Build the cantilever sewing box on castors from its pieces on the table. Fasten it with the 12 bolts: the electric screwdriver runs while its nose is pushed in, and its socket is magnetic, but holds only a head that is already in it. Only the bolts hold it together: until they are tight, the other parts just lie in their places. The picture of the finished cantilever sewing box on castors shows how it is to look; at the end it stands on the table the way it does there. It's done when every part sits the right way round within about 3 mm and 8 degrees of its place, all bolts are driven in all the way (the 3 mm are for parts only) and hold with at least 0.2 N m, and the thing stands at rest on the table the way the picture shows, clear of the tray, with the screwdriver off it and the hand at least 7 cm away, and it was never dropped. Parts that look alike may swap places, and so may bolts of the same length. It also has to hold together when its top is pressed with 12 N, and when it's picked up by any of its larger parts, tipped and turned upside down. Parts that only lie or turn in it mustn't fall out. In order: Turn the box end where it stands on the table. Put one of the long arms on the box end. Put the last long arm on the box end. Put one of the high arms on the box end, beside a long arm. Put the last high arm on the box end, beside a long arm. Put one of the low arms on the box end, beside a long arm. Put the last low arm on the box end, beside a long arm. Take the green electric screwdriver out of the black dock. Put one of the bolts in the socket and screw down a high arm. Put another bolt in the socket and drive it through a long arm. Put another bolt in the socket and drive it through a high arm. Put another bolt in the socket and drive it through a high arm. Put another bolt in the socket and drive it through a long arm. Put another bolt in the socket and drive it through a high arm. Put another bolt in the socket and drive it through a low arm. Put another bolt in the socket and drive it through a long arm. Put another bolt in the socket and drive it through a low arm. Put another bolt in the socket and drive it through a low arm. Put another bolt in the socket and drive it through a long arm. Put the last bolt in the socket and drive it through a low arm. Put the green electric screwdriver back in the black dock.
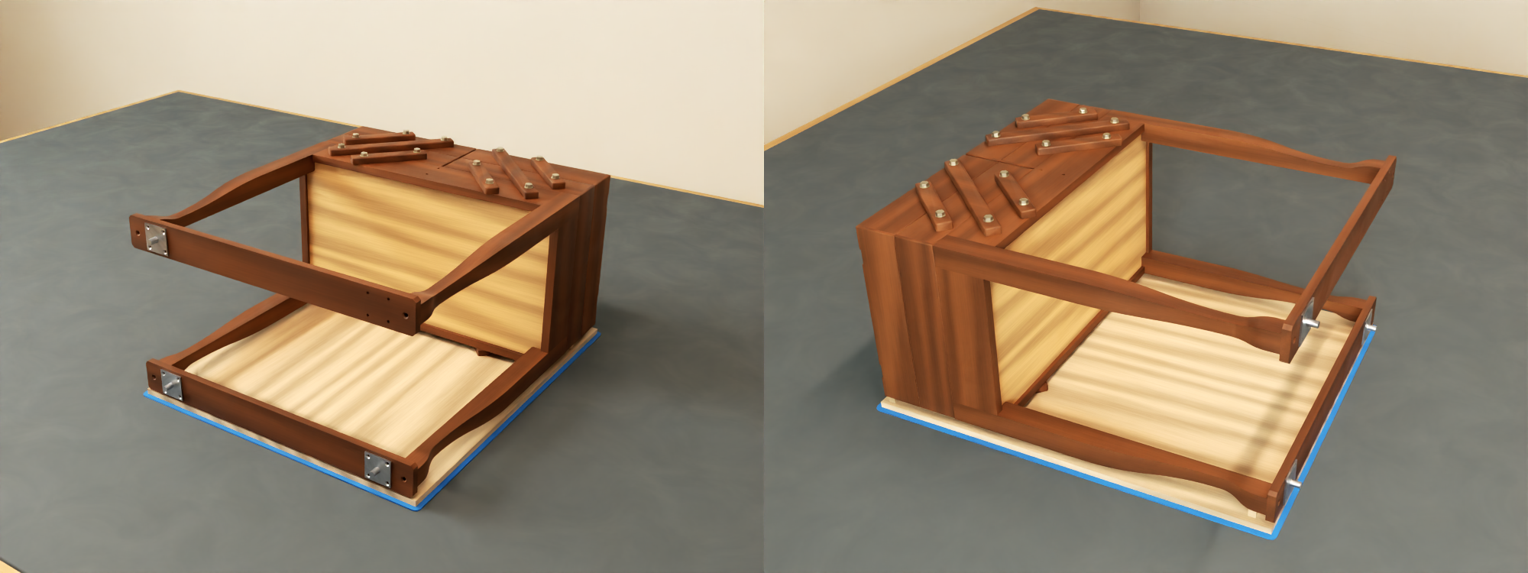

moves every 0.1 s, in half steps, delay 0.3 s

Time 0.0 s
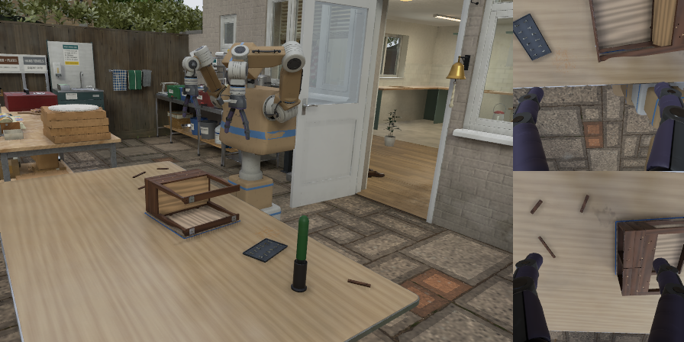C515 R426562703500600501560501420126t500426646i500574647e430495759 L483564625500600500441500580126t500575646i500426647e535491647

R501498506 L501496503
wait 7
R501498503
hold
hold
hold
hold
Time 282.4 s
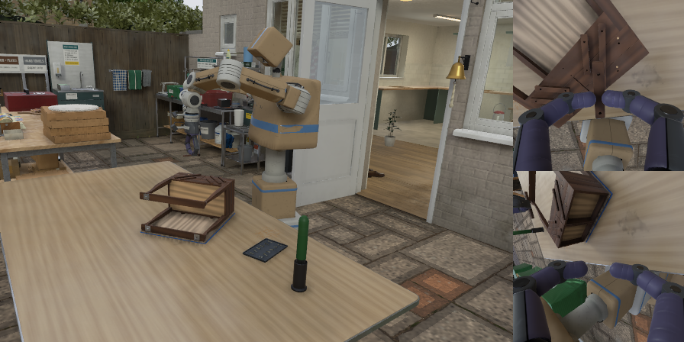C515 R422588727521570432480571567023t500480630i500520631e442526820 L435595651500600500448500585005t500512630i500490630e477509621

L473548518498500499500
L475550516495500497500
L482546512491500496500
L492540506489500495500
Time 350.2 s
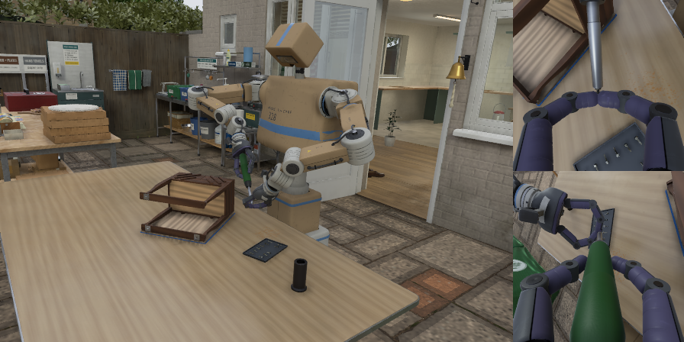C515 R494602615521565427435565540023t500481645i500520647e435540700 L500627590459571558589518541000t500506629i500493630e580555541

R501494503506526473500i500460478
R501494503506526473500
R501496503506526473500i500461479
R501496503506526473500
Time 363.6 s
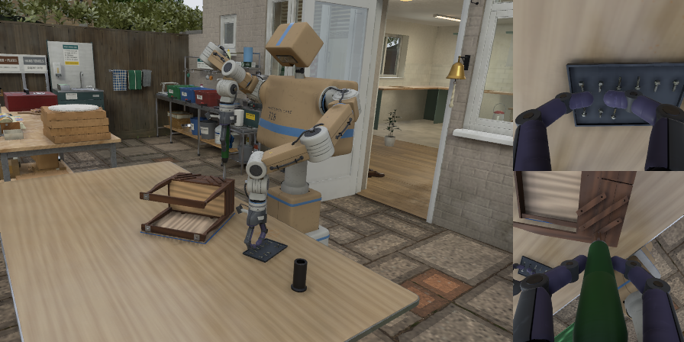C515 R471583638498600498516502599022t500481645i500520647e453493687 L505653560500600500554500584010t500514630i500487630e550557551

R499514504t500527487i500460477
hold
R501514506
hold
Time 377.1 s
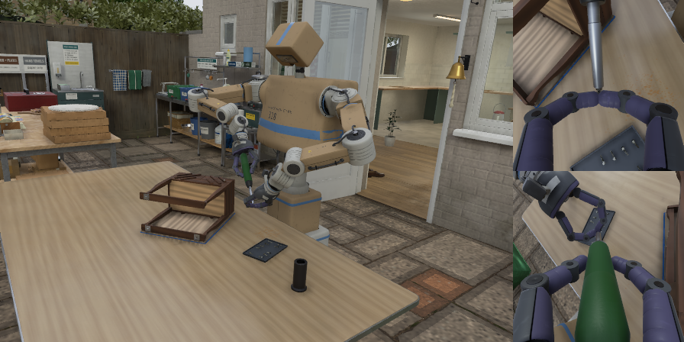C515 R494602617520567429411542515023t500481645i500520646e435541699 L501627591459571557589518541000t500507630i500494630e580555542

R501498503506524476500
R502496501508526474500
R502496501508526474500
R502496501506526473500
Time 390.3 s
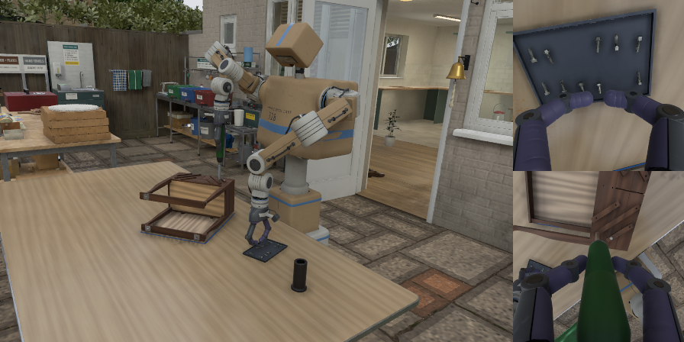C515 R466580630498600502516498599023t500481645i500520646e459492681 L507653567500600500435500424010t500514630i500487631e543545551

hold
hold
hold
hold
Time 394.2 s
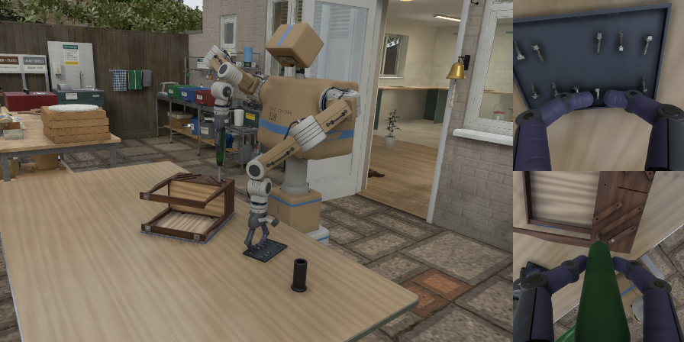C515 R466584630497600502517499599022t500482645i500521646e457496680 L506658567500600500440500420010t500514630i500487630e542549553

hold
Li500499502
hold
Lt500499501
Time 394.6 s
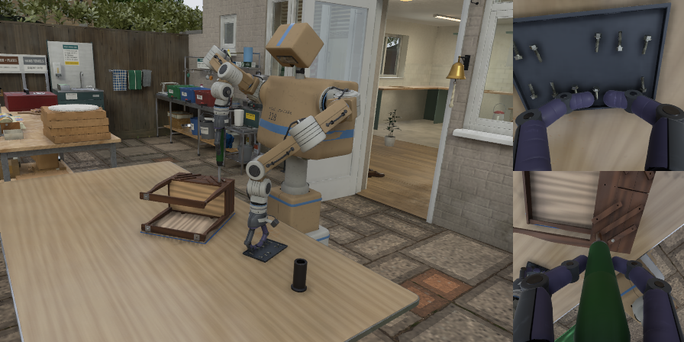C515 R466584630497600502517499599022t500482645i500521646e457497680 L506658567500600500440500420009t500513630i500488630e542549553

R501516506 Lt500499500i500501500
Lt500496498i500504498
Lt500496498i500505497
R499516504 Li500504498
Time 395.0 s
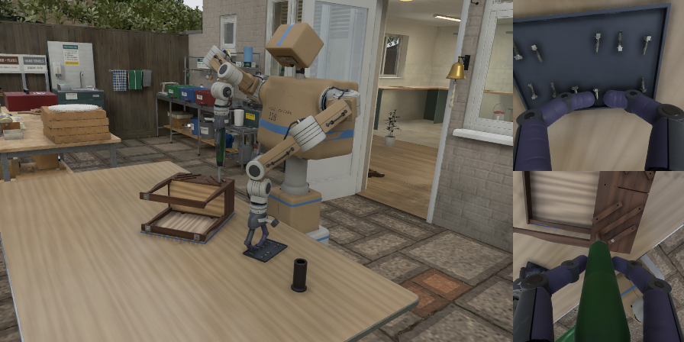C515 R466584630497600502517499599022t500482645i500521646e457497680 L506658567500600500440500420008t500513630i500488630e542549553

Lt500498500
L501496503i500502500
Lt500498500
Li500502500
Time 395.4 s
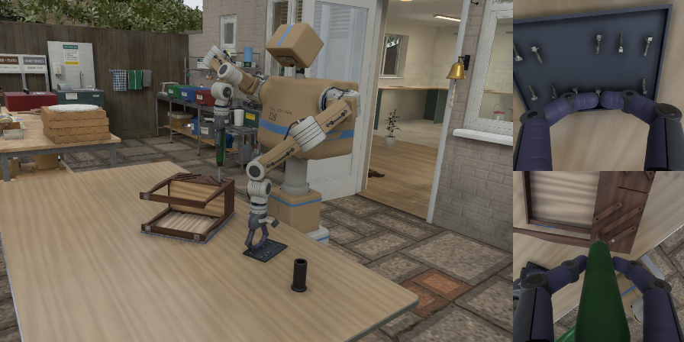C515 R466584630497600502517499599022t500482645i500521646e457497680 L506658567500600500440500420000t500509628i500493627e542550553

Li500503500
Lt500499500i500501500
R501516506 Lt500501501i500498502
Lt500499500i500501500
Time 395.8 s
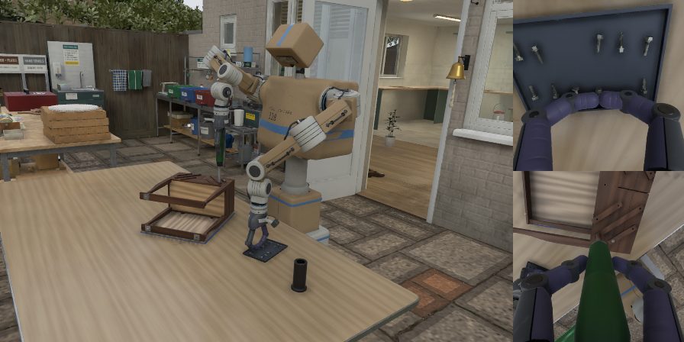C515 R466584630497600502517499599022t500482645i500521646e457497680 L506658567500600500440500420000t500508628i500493628e542550553

Lt500498499i500503499
R501516506 Lt500497499i500504498
L499496502
R501518506
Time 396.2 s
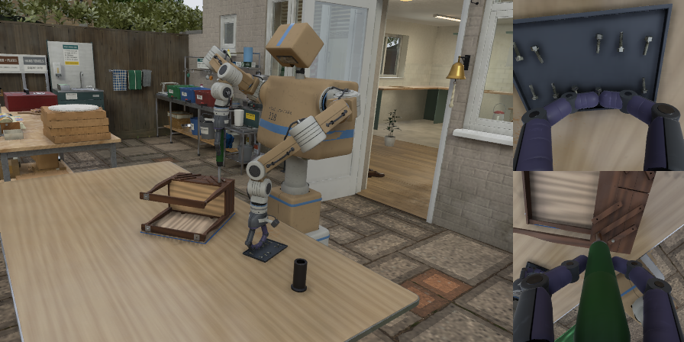C515 R466584630497600502517499599022t500482645i500521646e457497680 L506658567500600500440500420000t500508629i500493629e542550553

L501494503t500497499i500504498
Ri500459478 L501492503
L499490502
L499488502i500505498
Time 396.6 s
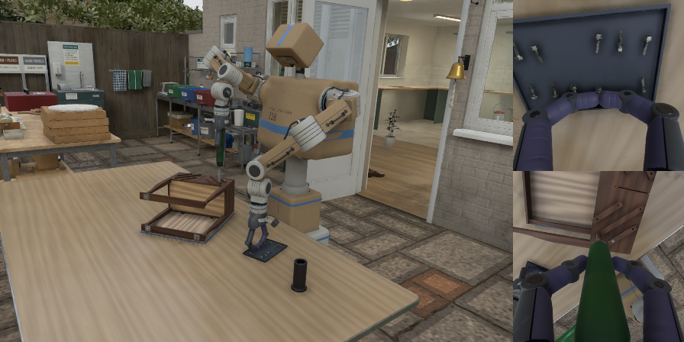C515 R466585630497600501516499599022t500482645i500521646e457497680 L506658567500600500440500420000t500508629i500493629e542549553

L501488503
L501490503t500497498
hold
hold
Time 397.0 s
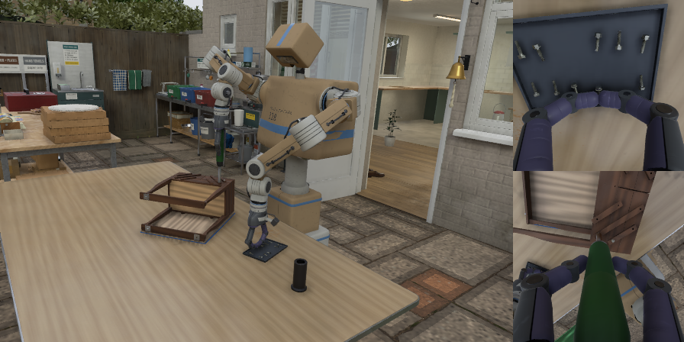C515 R466585630497600502517499599022t500482645i500521646e457497680 L506656567500600500440500420000t500507630i500493630e542548553

hold
hold
hold
L502496501t500494496i500508495
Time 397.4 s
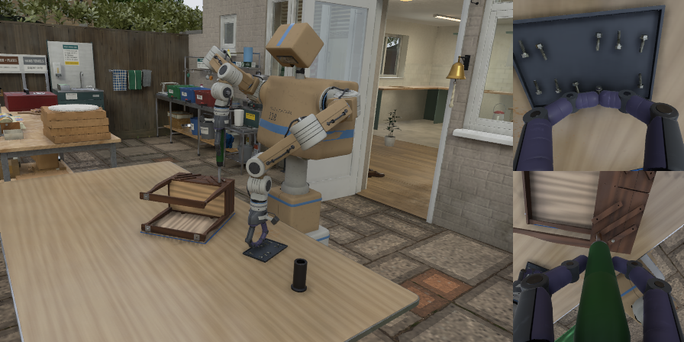C515 R466585630497600502517499599022t500482645i500521646e457497680 L506656567500600500440500420000t500507630i500493630e542548553

L502490501t500491494i500513492
L502486501t500489493i500516490
L502484501i500516489
L501486503t500489492
L501486503
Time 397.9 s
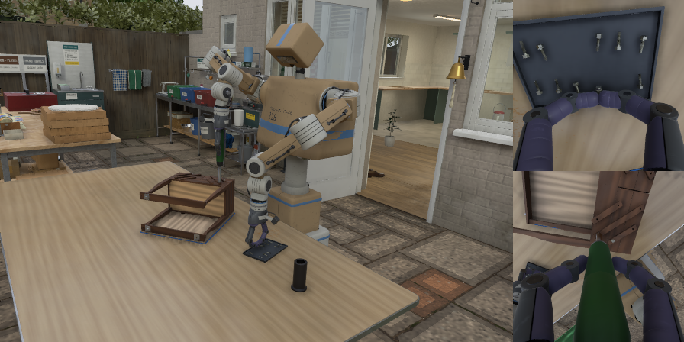C515 R466585630497600502517499599022t500482645i500521646e457497680 L506655567500600500440500420000t500507630i500493630e543547552

L501488503
hold
hold
hold
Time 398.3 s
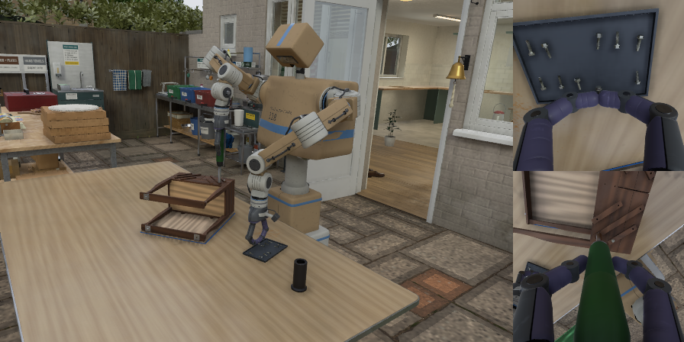C515 R466585630497600502517499599022t500482645i500521646e457497680 L506652567500600500440500420000t500507630i500493630e543545551

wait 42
L502496501
R501514506 L500486500500498500500
R502512508498498499500 L499476502502496501500
R502510508498496499500 L501476503505484503500
R502508508 L502480504508470503500
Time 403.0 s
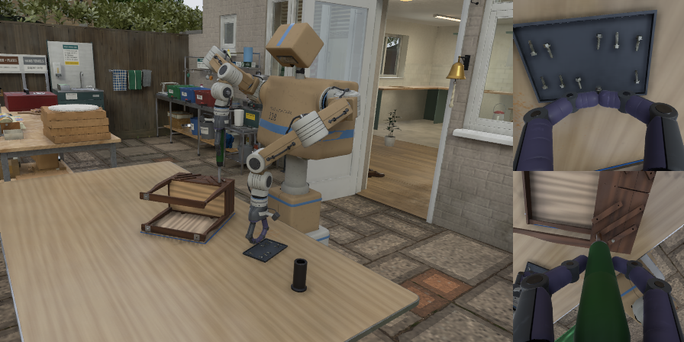C515 R466584630497600502517499599022t500482645i500521646e457497680 L506651567500600500440500420000t500507630i500493630e544545551

R503504507499496502500 L501484506511460505500
R503502507 L500486507514454504500
R503500507 L500486512514452504500
R502496508497496501500 L498486513515452503500
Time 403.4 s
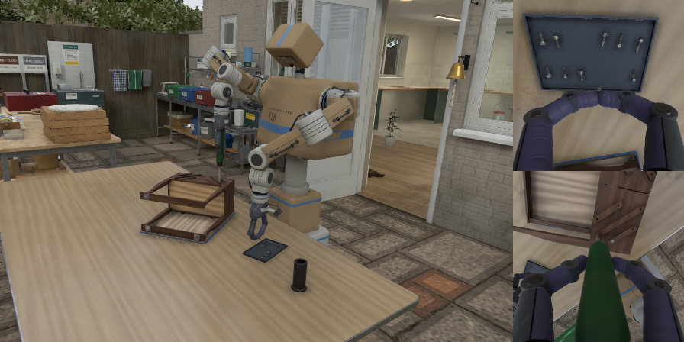C515 R466584630497600500515500599022t500481645i500520646e456496681 L506647567497600505456503410000t500507630i500493630e548544548

R505488510496492502500 L498486513515454503500
R507478512493490503500 L497486515518454502500
R510468511492488504500 L498486513519454500500
R511460512490484505500i500459477 L498488513517454499500e519504493
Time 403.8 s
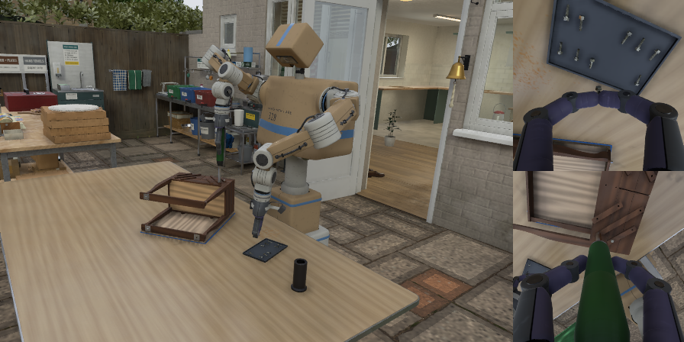C515 R467583631496600499511502599023t500481645i500520646e456495683 L505645569491599513488512401000t500507630i500493630e554545545

R518472509487478506500 L498488513517454499500
R524486504485474505500 L497488512520456499500
R531494501484472506500 L497488512521456497500
R533498500483470508500 L498488513519456496500
